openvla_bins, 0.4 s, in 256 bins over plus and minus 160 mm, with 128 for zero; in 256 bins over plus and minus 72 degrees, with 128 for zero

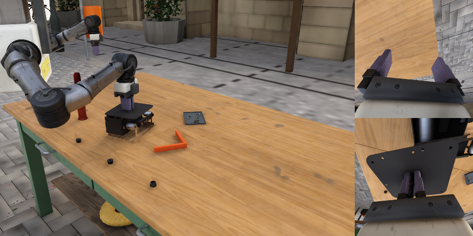R -197 -47 1252, 1 92 38, 37 -36 86, 8. L -499 -414 1947, 1 92 39, -22 -38 90, 94. Base. Camera 1363, -2 -92 -39

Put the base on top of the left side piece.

119 115 191 128 131 129 0 128 128 128 128 128 128 255 128 128 128
